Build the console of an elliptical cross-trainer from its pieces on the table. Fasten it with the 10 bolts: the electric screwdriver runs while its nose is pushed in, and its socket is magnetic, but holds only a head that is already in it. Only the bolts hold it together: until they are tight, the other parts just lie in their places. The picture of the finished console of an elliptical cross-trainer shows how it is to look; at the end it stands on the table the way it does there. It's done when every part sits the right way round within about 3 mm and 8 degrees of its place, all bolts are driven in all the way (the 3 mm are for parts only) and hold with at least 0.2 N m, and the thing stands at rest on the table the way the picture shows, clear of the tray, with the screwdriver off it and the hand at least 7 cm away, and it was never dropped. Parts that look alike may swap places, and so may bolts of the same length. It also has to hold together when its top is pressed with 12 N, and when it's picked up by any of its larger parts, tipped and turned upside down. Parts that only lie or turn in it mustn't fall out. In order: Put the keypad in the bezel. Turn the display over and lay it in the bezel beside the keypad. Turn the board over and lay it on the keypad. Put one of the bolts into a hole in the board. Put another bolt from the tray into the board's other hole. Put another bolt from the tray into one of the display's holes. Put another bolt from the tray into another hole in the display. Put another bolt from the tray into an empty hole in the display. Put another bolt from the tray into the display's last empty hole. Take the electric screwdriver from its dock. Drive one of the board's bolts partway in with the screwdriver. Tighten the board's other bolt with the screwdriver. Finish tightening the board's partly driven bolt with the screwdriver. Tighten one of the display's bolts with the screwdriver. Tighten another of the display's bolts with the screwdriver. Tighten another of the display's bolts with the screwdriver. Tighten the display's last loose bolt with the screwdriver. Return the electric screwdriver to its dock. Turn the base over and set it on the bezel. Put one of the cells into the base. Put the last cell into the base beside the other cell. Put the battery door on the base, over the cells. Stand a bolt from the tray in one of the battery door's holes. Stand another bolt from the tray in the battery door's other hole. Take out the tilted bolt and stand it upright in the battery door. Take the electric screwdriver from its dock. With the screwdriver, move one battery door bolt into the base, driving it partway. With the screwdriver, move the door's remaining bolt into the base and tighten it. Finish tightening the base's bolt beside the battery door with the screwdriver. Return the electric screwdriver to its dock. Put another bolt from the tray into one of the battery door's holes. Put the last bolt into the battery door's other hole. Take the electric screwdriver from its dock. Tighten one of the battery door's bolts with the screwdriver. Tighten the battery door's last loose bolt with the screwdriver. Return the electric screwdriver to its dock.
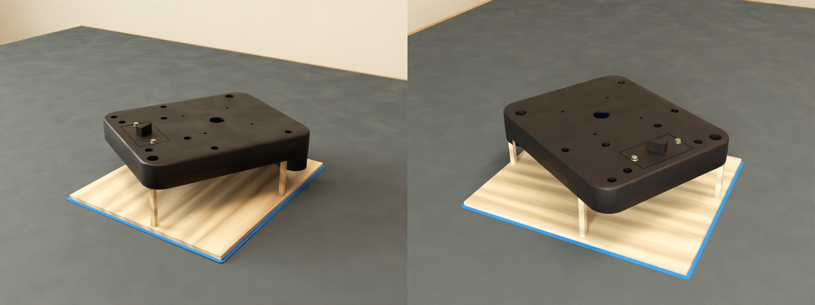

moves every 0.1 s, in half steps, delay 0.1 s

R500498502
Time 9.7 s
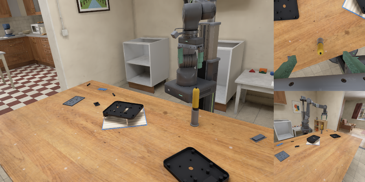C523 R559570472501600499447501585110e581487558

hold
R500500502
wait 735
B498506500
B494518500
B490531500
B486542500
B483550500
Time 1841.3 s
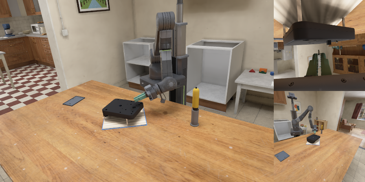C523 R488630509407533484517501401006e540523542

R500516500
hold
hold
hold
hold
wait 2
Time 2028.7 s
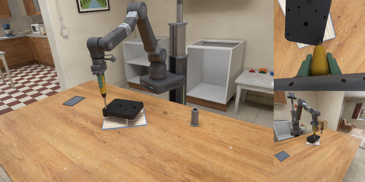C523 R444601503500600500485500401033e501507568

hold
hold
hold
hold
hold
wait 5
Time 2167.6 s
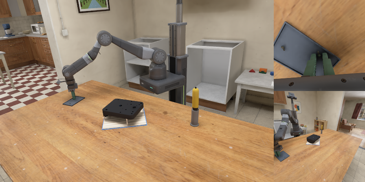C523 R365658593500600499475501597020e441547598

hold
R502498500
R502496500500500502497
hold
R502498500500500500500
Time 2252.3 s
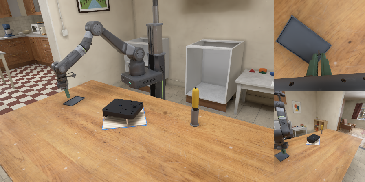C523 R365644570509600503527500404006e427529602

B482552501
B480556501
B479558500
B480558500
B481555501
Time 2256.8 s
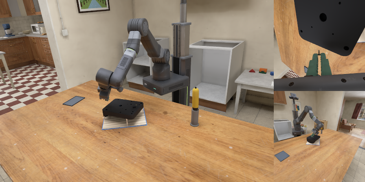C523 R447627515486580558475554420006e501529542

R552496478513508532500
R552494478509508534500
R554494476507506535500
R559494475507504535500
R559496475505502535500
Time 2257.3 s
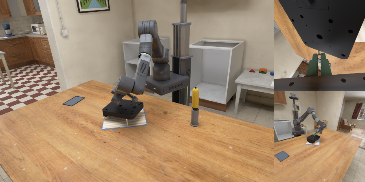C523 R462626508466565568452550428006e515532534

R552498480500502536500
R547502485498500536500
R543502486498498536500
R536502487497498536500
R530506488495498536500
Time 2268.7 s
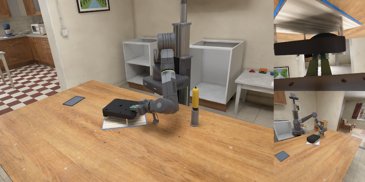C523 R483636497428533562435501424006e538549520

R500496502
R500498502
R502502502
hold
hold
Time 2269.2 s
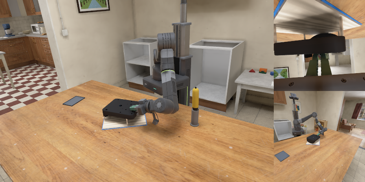C523 R483636497428533561435501424006e538549520

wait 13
R500498502
hold
R499500504
R501502504
hold
hold
hold
hold
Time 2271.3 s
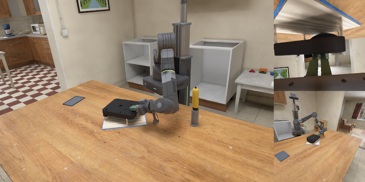C523 R483636497428533561435500424006e538549520

hold
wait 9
R499500504500500500511
hold
hold
hold
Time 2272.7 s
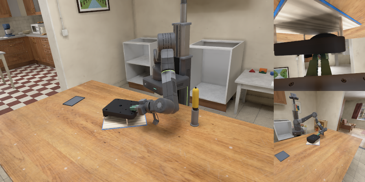C523 R483636497428533561435500424006e538549520

hold
hold
R502496502
hold
R500496502
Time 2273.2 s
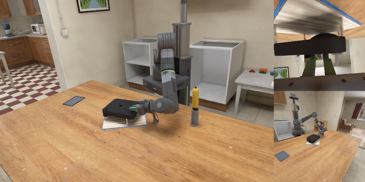C523 R483636497428533561435501424017e538549520

hold
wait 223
R502496502
R502490500
R500484500500500500540
R500480500496500497540
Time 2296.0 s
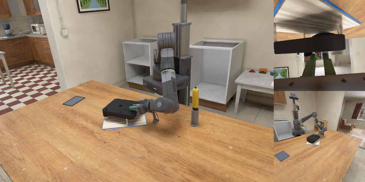C523 R483635497428533561435501424017e538548521

R502474502493502495540
R516456500485504492540
R533440497480504487530
R548430493478504486500
R554428490478506486500
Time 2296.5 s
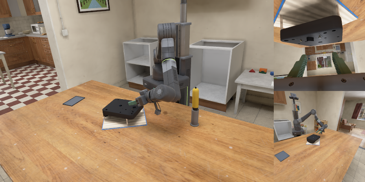C523 R488623496433546558433496426060e540537526

R561428487474506482500
R569430484473506480500
R577440484473508480500
R584452481473508478500
R588460481473506478500
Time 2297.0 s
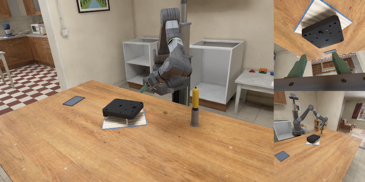C523 R507605491446570547428491431060e546519540

R592466482475506478500
R594472482475506478500
R594474478475506476500
R594472478475508476500
R592472480477508476500
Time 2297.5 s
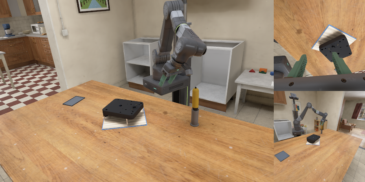C523 R533597485466589530422491438060e553509551

R596476482480506475500
R598484483480504475500
R590498483480506475500
R577508486480506473500
R560518489482504475500
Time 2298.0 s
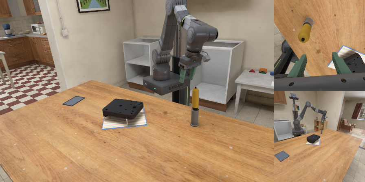C523 R559593480489599513417498444060e558504558

R544522493485504479500
R527518494492504487500
R517512497495502491500
hold
hold
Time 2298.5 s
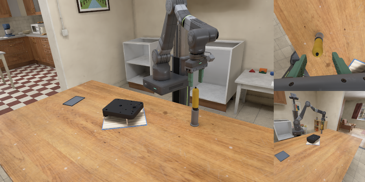C523 R569597478504600503416505446060e559503561

hold
R500500502
hold
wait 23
R497508504
R499530508498500502500
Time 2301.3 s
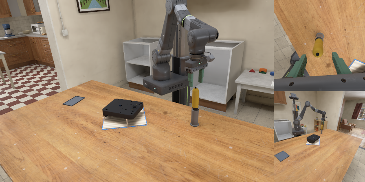C523 R569598478504600503416505446060e559503561

R501554508
R503568509498500502500
R501570506496500501486
R501560504
R499544504
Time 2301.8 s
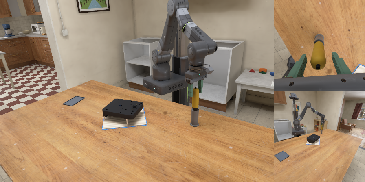C523 R569614479502600501416502446060e561506557

R499528504
R500514502
R500506502
hold
hold
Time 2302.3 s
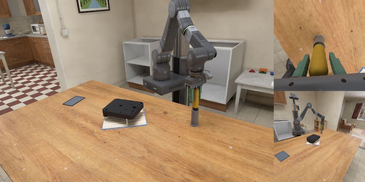C523 R569620479502600501416502446046e562508555

R498498502500500500460
R498498502500500500460
R500498502500500500460
hold
R500500502500500500460
R498500502500500500490
R498500502500500500490
R498500502500500500490
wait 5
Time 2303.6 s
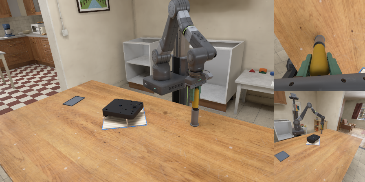C523 R570620480503600501416503446034e562508554

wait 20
R498498502
R498478502
R497448504
R501420504
R502406502
R494404501
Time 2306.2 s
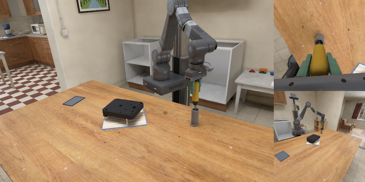C523 R569608480503600501416503446034e560505559

R483408503498502500500
R455428513498504500500
R428452523500506500500
R410466531500506500500
R408470532500506502500
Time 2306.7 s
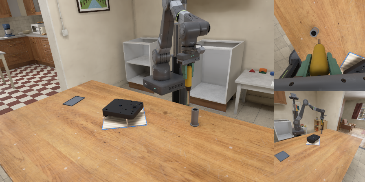C523 R558589483503600500414502449034e554498569

R410478535500506502500
R410488535500504500500
R409490537500504500500
R409488537500506500500
R409488539500506502500
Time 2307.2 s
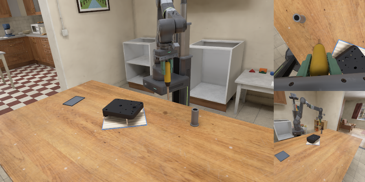C523 R532585492503600500412502453034e544493577

R407490538500506502500
R405492536
R402496531500504500500
R404500530500506500500
R409506528500506502500
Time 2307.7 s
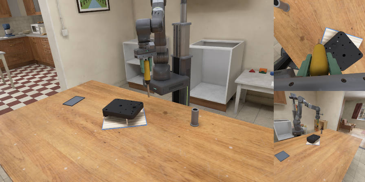C523 R505583502502600499410502457034e536491582

R425514527500506502500
R442520523
R467520515
R489516506500502500500
R499508504
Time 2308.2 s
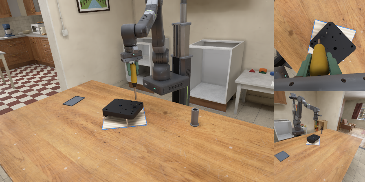C523 R489589507502600499408501461034e529492581

hold
hold
hold
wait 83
R503496507500504502500
R504498513502510502500
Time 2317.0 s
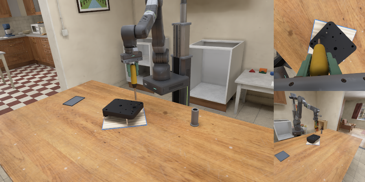C523 R489590507502600499408501461034e529492580

R506498513502510500500
R505500509502508500500
hold
hold
R500496502
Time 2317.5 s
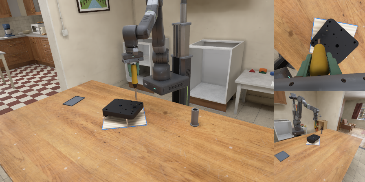C523 R490590508501600501405501468034e530492581

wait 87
R497500506
R494508511
R496514512
R499518508
R501520504
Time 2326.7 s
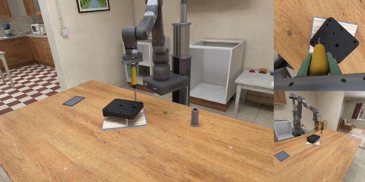C523 R489592510501600501405501468034e529492581

R502520502
R502518500
R502514500
R502508500
hold
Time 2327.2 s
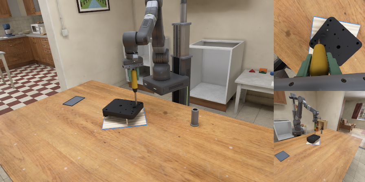C523 R490598509501600501405501468034e529493578

hold
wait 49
R499496504
R497496506
hold
hold
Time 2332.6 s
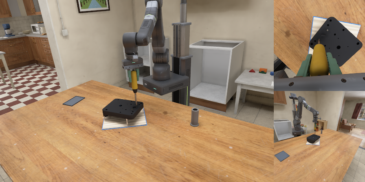C523 R489599510501600501405501468034e528493578

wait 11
R501498504
R499502504
R500504502
R500504502
hold
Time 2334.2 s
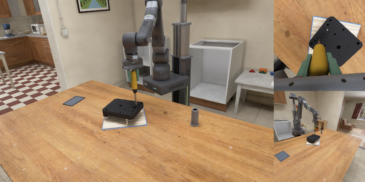C523 R489599510501600501405501468034e528493578

hold
hold
hold
hold
hold
hold
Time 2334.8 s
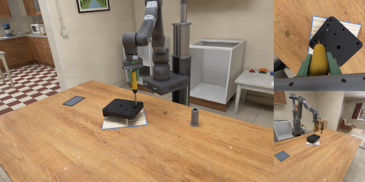C523 R489599510501600501405501468034e528493578

hold
hold
hold
hold
hold
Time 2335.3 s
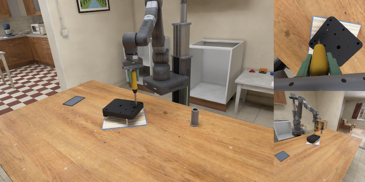C523 R489599510501600501405501468034e528493578

hold
R500502502500512500500
R501502504500528500500
R501502504500536502500
R501502504500536500500
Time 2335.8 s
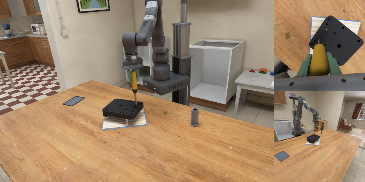C523 R489599510501600501402501478034e528493578

R502502502500536500500
R497498504502536500500
R500498502502536500500
R502498502500536500500
R502498502500536502500
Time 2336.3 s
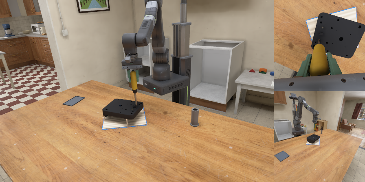C523 R489600510502600501401502513034e528493578

R502498502500536500500
R500496502500524500500
hold
hold
hold
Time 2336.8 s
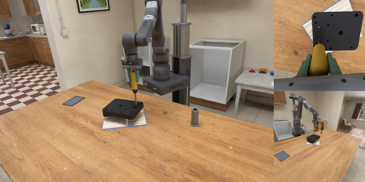C523 R490600510502600500407501537034e528493578

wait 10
R501500504
R501502504
R499504504
R500506502502500500500
hold
hold
